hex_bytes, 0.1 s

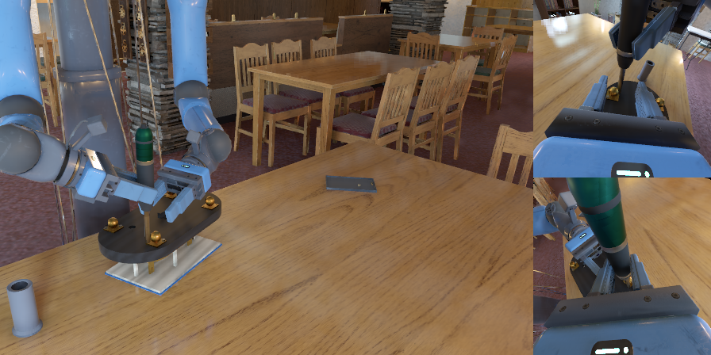R -205 358 789, 76 48 44, 46 8 -88, 30. L -193 415 829, -40 30 -87, -91 -4 41, 50. Base. Camera 573, 1 38 92, 100 -3 0

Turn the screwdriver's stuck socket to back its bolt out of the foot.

800800800800800800C8C800800800800800800771800800800
